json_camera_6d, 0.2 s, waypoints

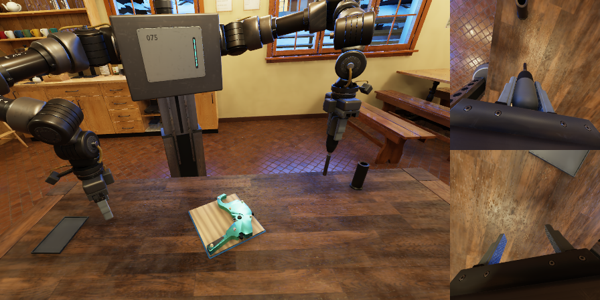R -361 170 609, 5 87 49, -56 -38 74, 80. L 353 -53 649, 5 87 49, 7 48 -87, 36. Base. Camera 572, -5 -87 -49
{"right": {"position": [-0.361, 0.170, 0.609], "rotation": [-0.826, 0.311, -0.471, -0.562, -0.377, 0.736], "gripper": 0.080}, "left": {"position": [0.353, -0.053, 0.649], "rotation": [0.996, -0.082, 0.037, 0.072, 0.482, -0.873], "gripper": 0.036}, "base": [0.000, 0.000, 0.000]}

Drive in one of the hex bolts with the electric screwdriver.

{"right": {"position": [-0.361, 0.171, 0.610], "rotation": [-0.827, 0.306, -0.472, -0.561, -0.381, 0.735], "gripper": 0.080}, "left": {"position": [0.301, -0.035, 0.638], "rotation": [0.996, -0.079, 0.038, 0.071, 0.481, -0.874], "gripper": 0.000}, "base": [0.000, 0.000, 0.000]}
